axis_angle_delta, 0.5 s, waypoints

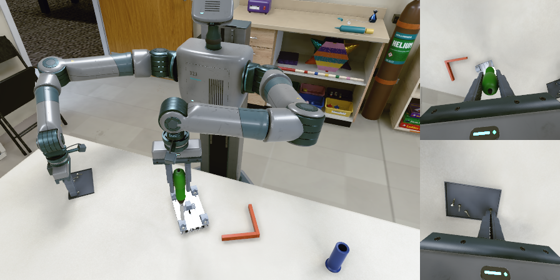R 611 -383 15, 0 1 -100, 75 66 0, 3. L 618 97 239, 0 0 -100, 43 -90 0, 36. Base. Camera 1135 379 889, -73 -27 -63, -35 94 1

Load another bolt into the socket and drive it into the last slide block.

right position: -0.3 0.7 2.8; gripper: 0.0
left position: 0.0 0.0 0.1; rotation: -0.94 0.25 -0.24 0.3; gripper: 2.6
base: 0.0 0.0 0.0
